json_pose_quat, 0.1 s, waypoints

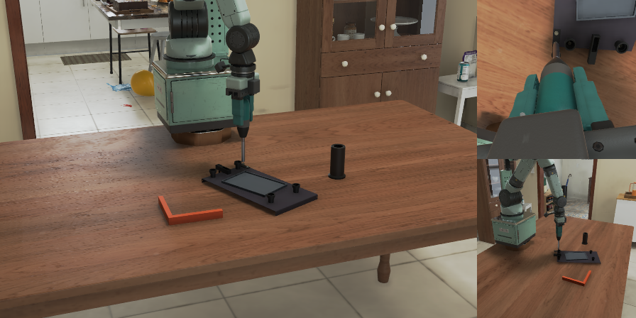R 333 31 154, 0 0 -100, 61 -79 0, 37. Camera 1975 -529 685, -89 30 -35, 32 95 -1
{"arm": {"position": [0.333, 0.031, 0.154], "rotation": [0.002, 0.947, 0.321, -0.002], "gripper": 0.037}}

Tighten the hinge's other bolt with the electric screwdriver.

{"arm": {"position": [0.333, 0.032, 0.152], "rotation": [0.002, 0.948, 0.319, -0.002], "gripper": 0.000}}
